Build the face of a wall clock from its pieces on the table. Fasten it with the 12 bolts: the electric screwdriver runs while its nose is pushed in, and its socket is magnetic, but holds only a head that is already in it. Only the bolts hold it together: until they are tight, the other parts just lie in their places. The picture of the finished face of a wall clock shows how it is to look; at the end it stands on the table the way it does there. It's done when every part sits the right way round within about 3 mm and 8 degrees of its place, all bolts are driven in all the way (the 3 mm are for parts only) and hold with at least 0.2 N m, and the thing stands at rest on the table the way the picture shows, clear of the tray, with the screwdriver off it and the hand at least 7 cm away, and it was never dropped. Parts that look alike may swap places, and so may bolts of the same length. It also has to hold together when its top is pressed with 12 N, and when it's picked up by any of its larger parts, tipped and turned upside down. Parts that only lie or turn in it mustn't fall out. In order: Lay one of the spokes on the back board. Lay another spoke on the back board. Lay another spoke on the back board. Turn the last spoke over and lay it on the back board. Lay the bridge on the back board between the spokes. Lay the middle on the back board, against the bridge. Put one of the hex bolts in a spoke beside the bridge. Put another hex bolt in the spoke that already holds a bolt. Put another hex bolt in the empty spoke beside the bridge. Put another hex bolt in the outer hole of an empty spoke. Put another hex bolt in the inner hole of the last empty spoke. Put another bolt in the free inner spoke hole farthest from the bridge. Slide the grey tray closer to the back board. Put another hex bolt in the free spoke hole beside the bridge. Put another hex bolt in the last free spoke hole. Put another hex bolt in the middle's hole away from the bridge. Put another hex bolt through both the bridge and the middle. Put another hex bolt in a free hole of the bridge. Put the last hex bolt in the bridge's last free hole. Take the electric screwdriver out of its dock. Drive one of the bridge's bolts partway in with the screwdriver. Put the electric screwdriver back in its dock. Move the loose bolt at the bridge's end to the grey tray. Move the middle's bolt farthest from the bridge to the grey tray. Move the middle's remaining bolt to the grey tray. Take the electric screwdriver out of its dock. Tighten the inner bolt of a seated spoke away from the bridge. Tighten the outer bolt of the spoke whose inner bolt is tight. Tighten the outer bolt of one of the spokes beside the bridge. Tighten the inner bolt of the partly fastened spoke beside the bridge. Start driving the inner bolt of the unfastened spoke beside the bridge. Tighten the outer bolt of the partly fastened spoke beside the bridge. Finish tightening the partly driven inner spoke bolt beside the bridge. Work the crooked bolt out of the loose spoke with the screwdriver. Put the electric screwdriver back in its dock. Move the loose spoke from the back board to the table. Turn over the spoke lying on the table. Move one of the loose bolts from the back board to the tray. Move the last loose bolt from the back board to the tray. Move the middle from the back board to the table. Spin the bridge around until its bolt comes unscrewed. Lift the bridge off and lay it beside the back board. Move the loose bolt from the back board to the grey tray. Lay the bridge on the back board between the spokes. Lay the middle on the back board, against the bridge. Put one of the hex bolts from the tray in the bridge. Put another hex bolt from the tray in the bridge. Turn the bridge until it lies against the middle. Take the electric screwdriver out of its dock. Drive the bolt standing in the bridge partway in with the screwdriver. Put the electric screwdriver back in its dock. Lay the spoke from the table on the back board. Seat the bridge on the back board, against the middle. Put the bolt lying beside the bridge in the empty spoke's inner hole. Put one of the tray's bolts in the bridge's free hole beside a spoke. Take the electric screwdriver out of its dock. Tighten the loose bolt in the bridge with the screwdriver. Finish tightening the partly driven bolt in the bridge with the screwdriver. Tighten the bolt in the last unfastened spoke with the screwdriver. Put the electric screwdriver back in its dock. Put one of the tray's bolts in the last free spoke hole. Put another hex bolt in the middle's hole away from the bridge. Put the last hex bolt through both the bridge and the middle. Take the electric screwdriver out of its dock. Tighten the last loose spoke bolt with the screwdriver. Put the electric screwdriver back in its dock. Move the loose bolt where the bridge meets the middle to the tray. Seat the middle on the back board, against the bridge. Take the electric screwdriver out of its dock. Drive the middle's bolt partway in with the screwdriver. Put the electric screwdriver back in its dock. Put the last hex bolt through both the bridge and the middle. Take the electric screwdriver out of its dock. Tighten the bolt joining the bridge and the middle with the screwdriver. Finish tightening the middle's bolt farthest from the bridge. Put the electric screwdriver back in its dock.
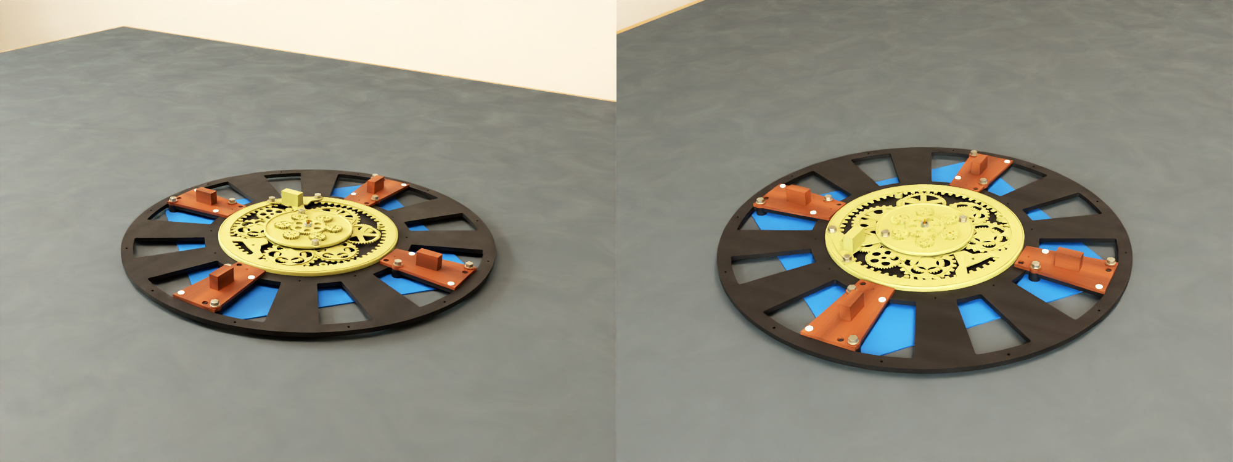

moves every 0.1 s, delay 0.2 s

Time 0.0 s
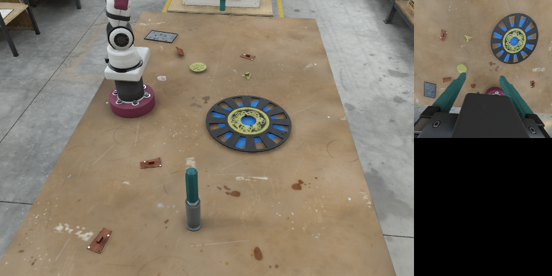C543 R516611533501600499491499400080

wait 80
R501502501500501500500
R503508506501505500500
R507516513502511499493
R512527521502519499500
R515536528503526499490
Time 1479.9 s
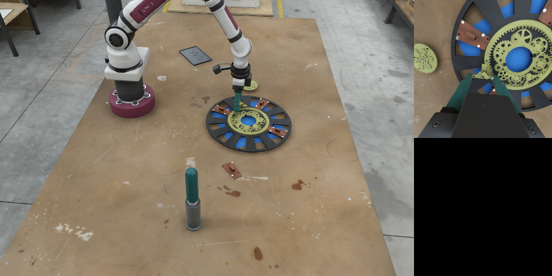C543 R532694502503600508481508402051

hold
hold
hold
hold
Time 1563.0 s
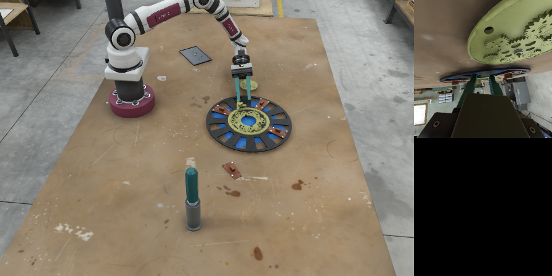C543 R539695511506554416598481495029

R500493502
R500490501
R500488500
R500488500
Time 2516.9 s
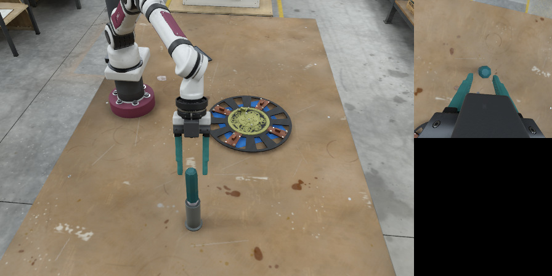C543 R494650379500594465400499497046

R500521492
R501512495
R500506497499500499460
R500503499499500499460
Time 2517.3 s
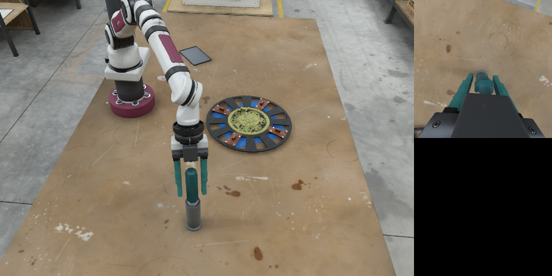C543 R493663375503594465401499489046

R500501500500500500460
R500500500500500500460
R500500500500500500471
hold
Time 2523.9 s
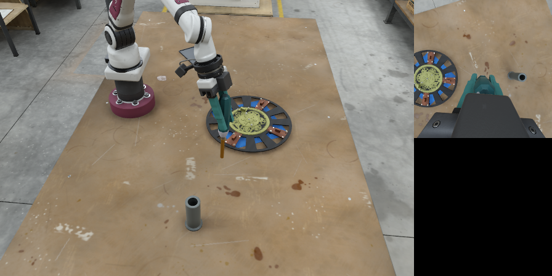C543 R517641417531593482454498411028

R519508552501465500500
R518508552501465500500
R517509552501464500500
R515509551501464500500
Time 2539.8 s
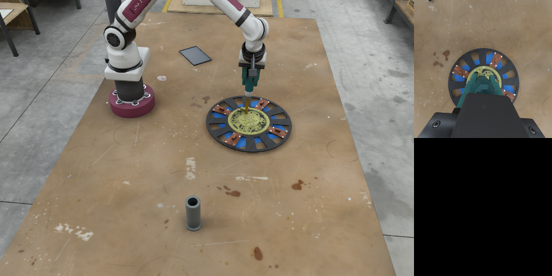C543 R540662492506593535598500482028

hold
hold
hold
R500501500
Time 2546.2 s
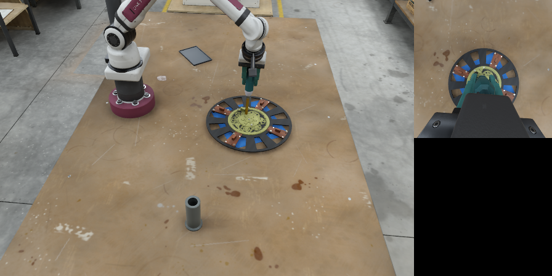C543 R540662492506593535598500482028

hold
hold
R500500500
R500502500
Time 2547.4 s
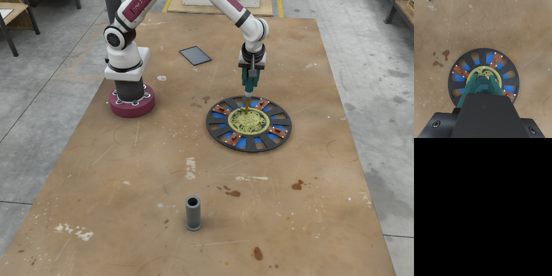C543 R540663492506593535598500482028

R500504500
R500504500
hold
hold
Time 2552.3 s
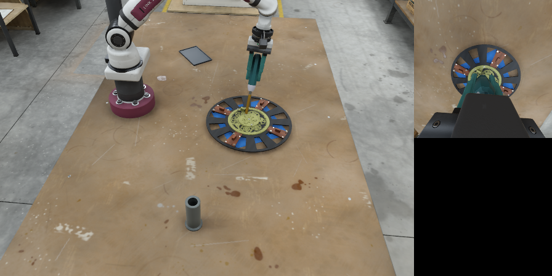C543 R545666506491599490598507481028

R499485489509501496500
R500488484508502496500
R501488474510504495500
R500488465514505494500
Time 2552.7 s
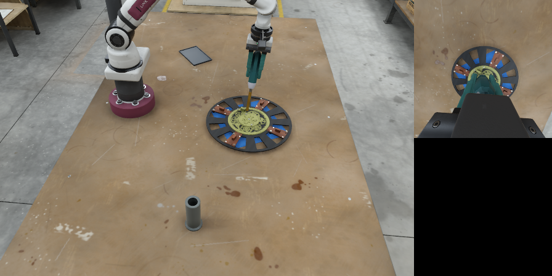C543 R544661503496600503598504481028

R500490460516506493500
R500495461515506493500
R500499468512505494500
R500500478508503496500
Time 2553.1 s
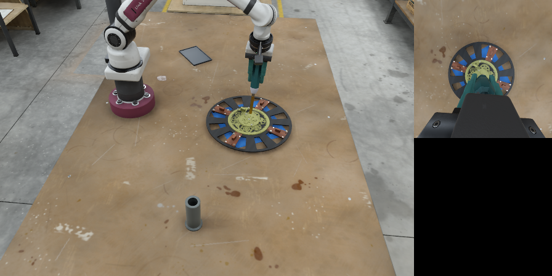C543 R545657488506597524597501474028

R500500489504501498500
hold
R500499499
hold
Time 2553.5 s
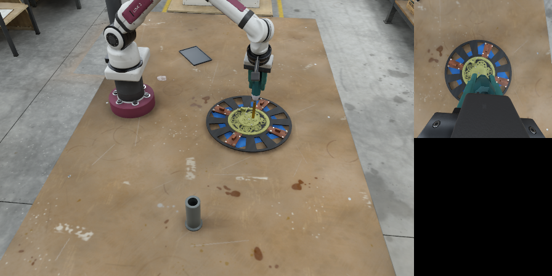C543 R545657480511593534596499471028

hold
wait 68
R499500499
R498501495
R498502492
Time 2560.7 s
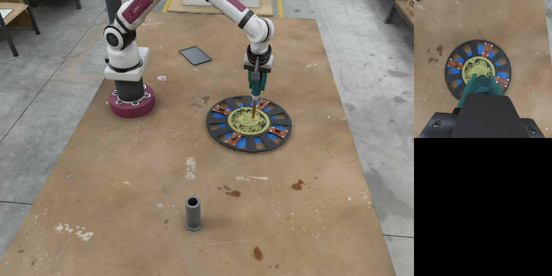C543 R545657480511593534596499471028

R497503491
R497504492
R498503494
R499502496
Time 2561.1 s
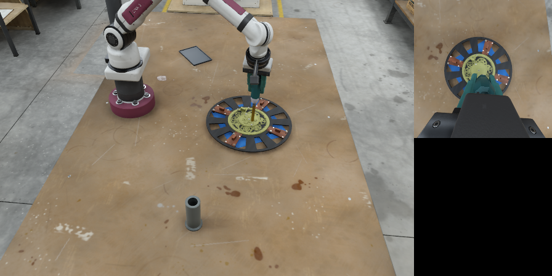C543 R544659477511593534596499471028

hold
hold
hold
hold
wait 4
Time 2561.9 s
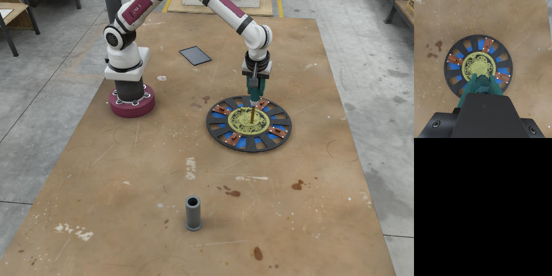C543 R543660475511593534596499471028

R500500500
R500501500
R500502500
R500502500
R500502500
R500502500
hold
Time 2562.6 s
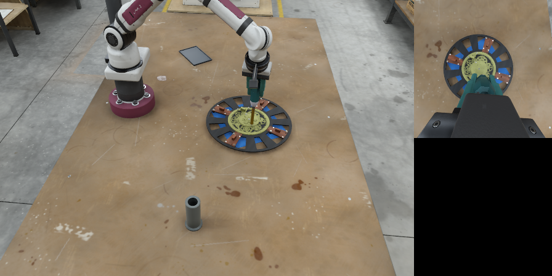C543 R543661476511593534596499471028

R500502500
R500502500
R500503500
R500504500
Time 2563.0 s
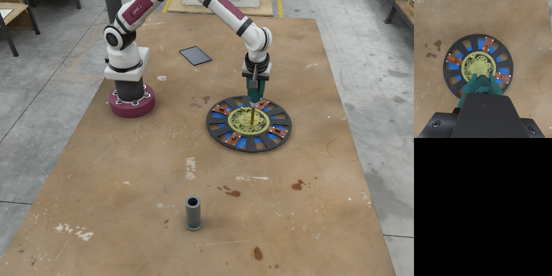C543 R543661476511593534596499471028

hold
hold
R499503500
hold
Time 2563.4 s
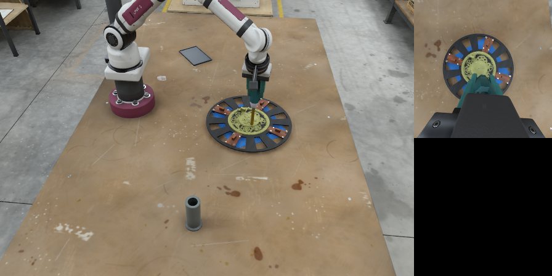C543 R544662475511593534596499471028

R500503500
R500503500
hold
hold
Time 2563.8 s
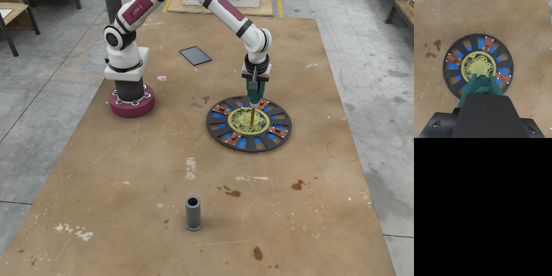C543 R543662475511593534596499471028

R500503500
hold
hold
hold
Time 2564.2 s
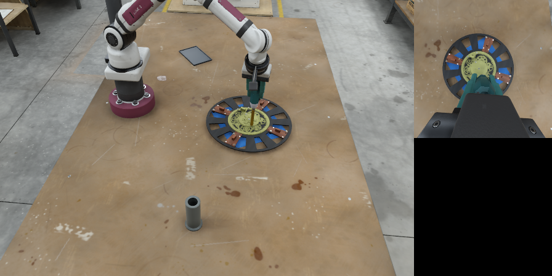C543 R543662475511593534596499471028

hold
hold
hold
hold
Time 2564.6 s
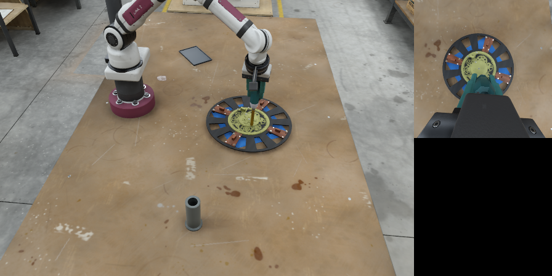C543 R543662475511593534596499471028

hold
R500503500
R500504500
hold
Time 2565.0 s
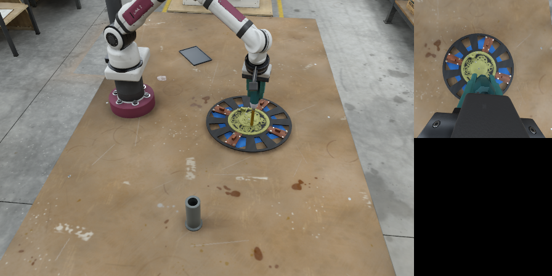C543 R543662475511593534596499471028

R500504500
R500504500
hold
R500504500
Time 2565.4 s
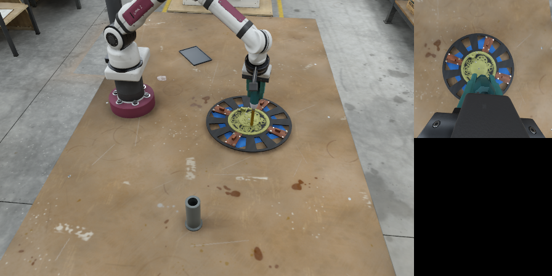C543 R543663475511593534596499471028

R500505500
hold
hold
hold
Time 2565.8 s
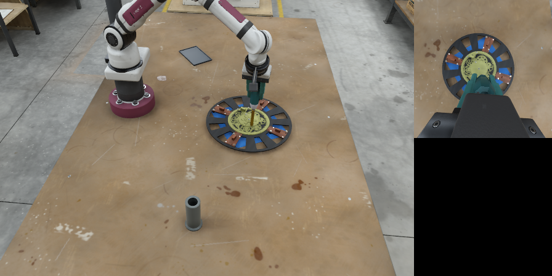C543 R544663475511593534596499471028

hold
hold
hold
hold
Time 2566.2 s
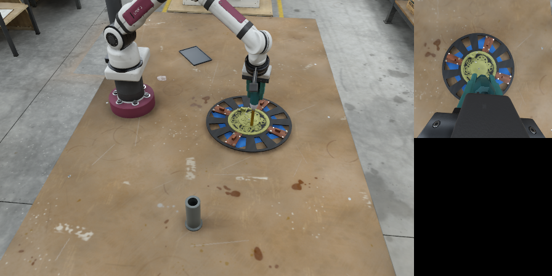C543 R543663475511593534596499472028

hold
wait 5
R500503499500500500500
R500501496503500500500
R500500492507501500500
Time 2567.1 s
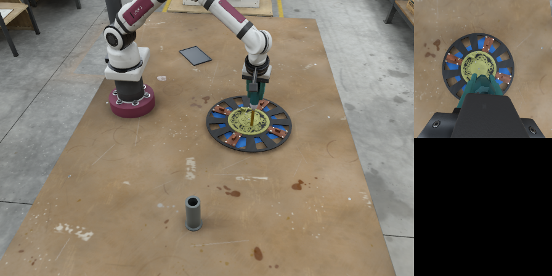C543 R544663475511593534596499471028

R500501487512501500500
R499502483516500499500
R497504481518500498500
R497505481517501498500
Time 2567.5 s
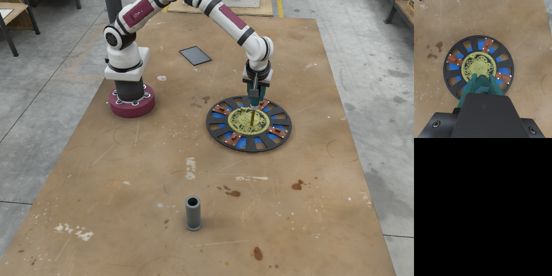C543 R544662472511589544596503471028

R498505484515501498500
R498504488512500498500
R499502492507500499500
R500498496502500500500
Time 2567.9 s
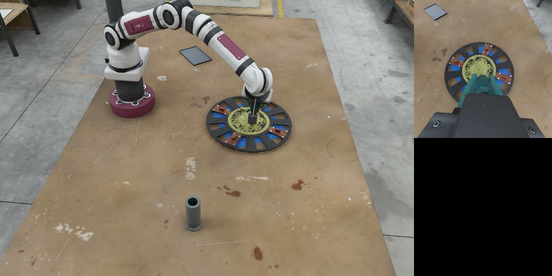C543 R543664464513575565596508472028

R500491501496500501500
R500487504492500501500
R501491504
hold
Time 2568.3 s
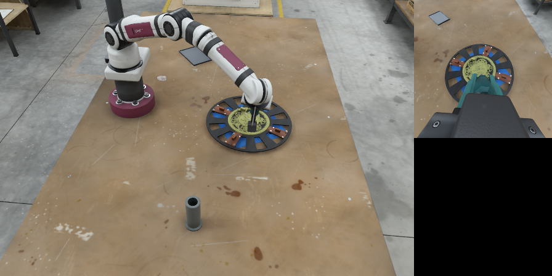C543 R543664462513572568596509472028

R500499500
hold
hold
hold
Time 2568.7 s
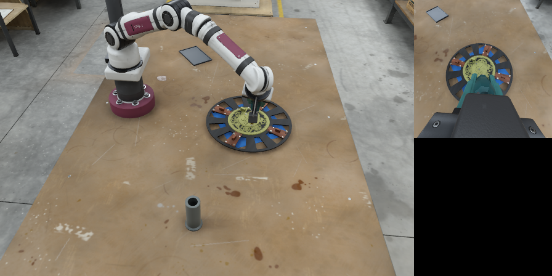C543 R543661463513576564596507472028

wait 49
R498497496499502501500
R495493490499506502500
R491487479498513505500
R488480467497520508500
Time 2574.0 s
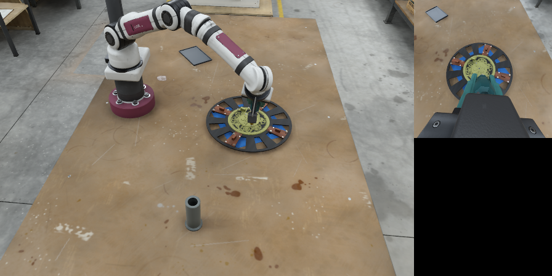C543 R542660462514577563595508470028

R483477458496524510500
R479477454495527510500
R477477453495528510500
R477478453495529509500
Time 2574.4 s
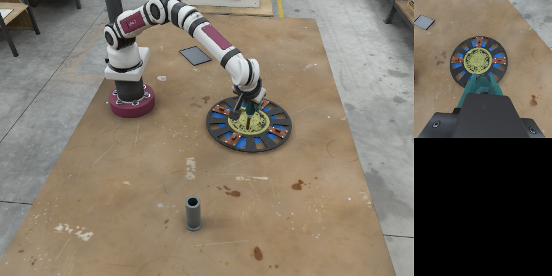C543 R536652447522581554580516443028

R476480453495530509500
R475483452495530508500
R473485451494530508500
R473486451494530507500
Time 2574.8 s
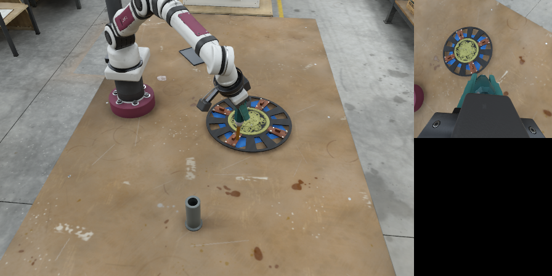C543 R527644427531588536547519414028

R473488451494530506500
R473492449494530506500
R471494447493530505500
R470495448493530504500
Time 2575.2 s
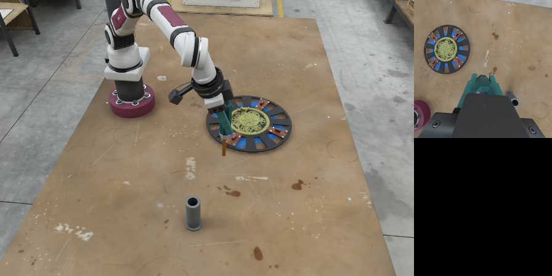C543 R517639410533593518510515402028

R470496450493529503500
R470497452493528503500
R474498459494524502500
R480499470495518501500
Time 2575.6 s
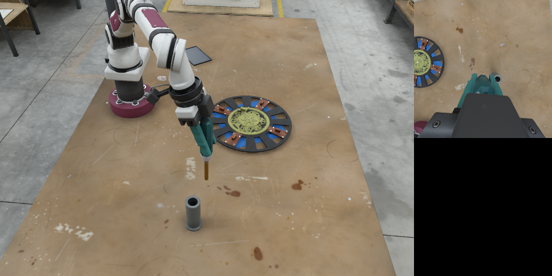C543 R505637388530595496468506406028

R488499482497510500500
R495499492499504500500
hold
R500500500
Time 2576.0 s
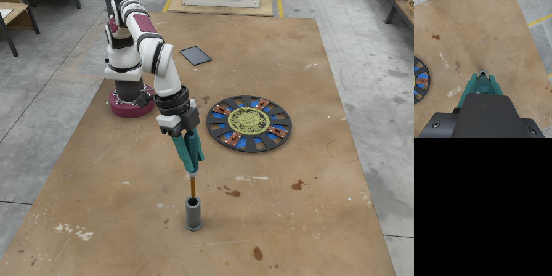C543 R496636375526595482444500417028

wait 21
R500500500
R500508500
R500518500
R499530500499501500500
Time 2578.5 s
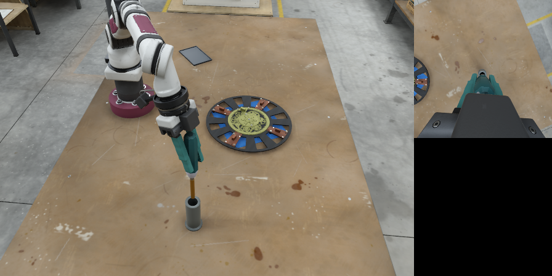C543 R496637375526595482443500418028

R499539500
R499543500
R500540500
R500530500
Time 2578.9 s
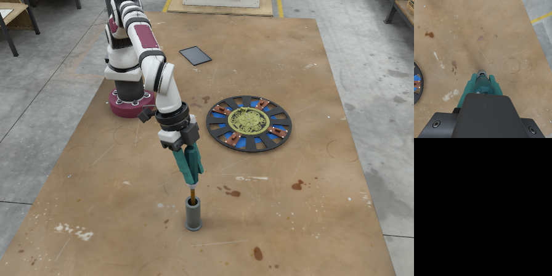C543 R496649375526595481443499418028

R500520500
R499513501
R499508500
R500503500
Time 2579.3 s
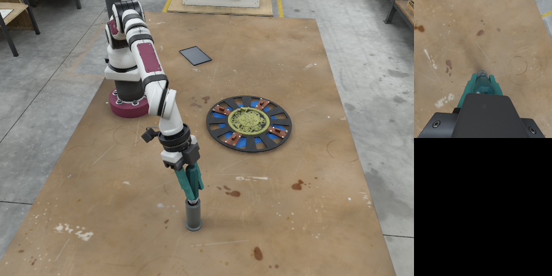C543 R496662375526595481443499418028

hold
hold
hold
hold
hold
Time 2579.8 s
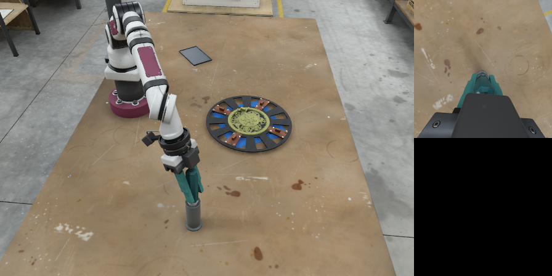C543 R496664375526595481443499418028

hold
hold
R500500500500500500524
R500501500
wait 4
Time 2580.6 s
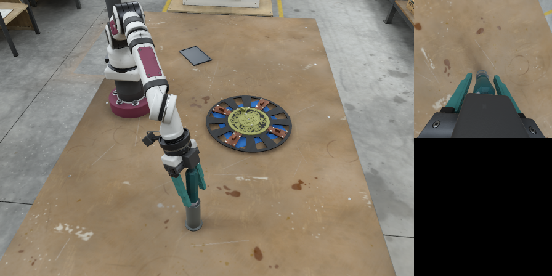C543 R496665375526595481443499418052

hold
R499495501
R497488503
R494477504
R491466505
R489458507
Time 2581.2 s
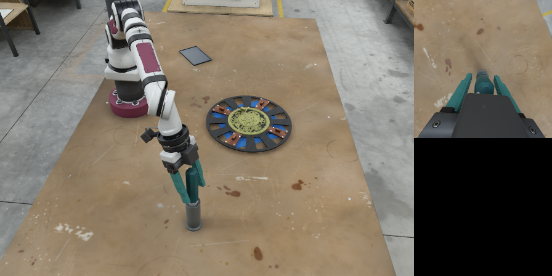C543 R495661376526595481443499418052

R488456509
R490464508
R493474505
R496485503
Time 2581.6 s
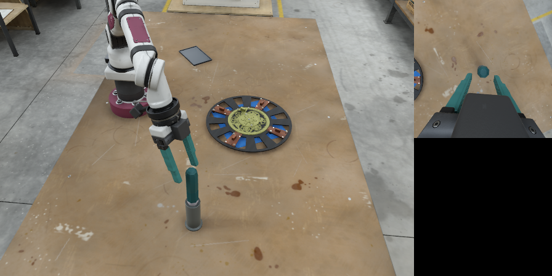C543 R490644378526595480443499418052

hold
hold
hold
hold
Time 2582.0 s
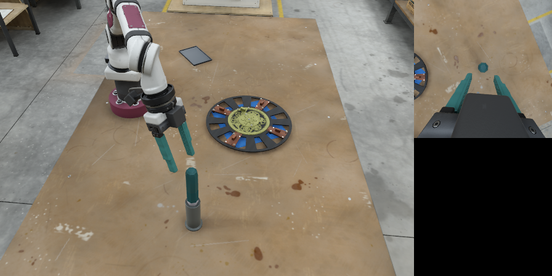C543 R489639379526595481443499418052

hold
hold
hold
hold
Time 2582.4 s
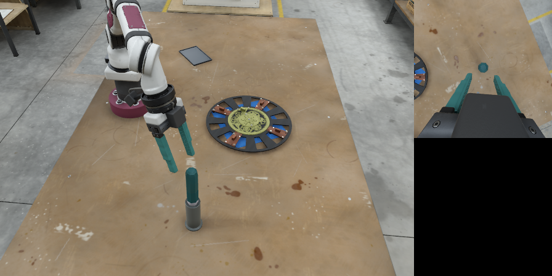C543 R489639379526595481443499418052

hold
hold
hold
hold
